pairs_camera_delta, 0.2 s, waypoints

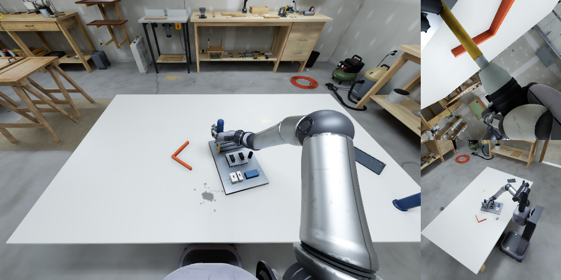R 32 -57 697, -38 -64 67, -91 41 -12, 0, tips 14 55 98, 18 61 105, 4 32 102, -11 49 102. Base. Head 0 50. Camera 1408, 0 -65 -76

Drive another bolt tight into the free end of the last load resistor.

position x=+0 y=+2 z=+3 thumb thumb_x=+2 thumb_y=+15 thumb_z=-9 index index_x=-1 index_y=-7 index_z=-1 middle middle_x=+1 middle_y=-4 middle_z=-2 ring ring_x=+0 ring_y=+1 ring_z=+0
